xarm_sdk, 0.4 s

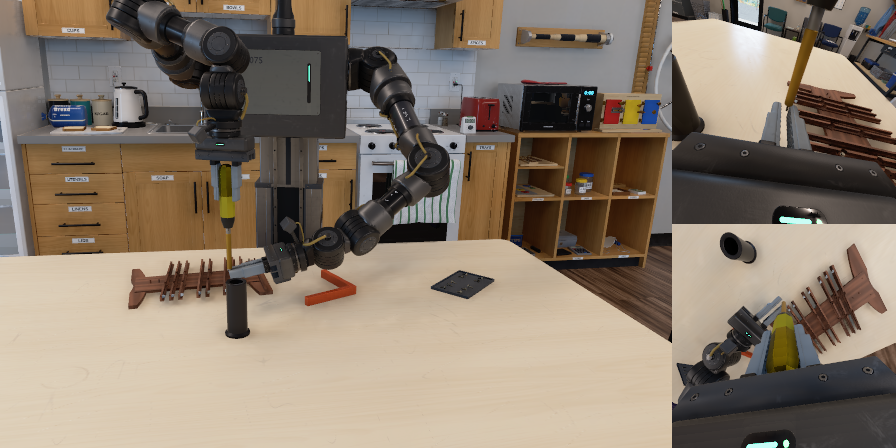R 548 -61 244, -1 1 -100, -19 -98 0, 29. L 548 -49 73, 26 -94 -21, -97 -26 0, 10. Base. Camera 1677 187 503, -96 -2 -27, -3 100 2
right.set_servo_cartesian([548.0, -60.6, 244.3, -179.8, 0.6, -11.2])
right.set_gripper_position(221)
left.set_servo_cartesian([548.5, -48.7, 73.1, -179.0, -78.0, -75.9])
left.set_gripper_position(74)
base.move(0.0, 0.0, 0.0)

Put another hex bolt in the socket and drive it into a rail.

right.set_servo_cartesian([537.8, -71.9, 253.3, -179.7, 0.5, -11.2])
right.set_gripper_position(0)
left.set_servo_cartesian([557.7, -57.0, 71.3, -174.5, -74.0, -86.4])
left.set_gripper_position(76)
base.move(-0.2, 0.0, 0.0)
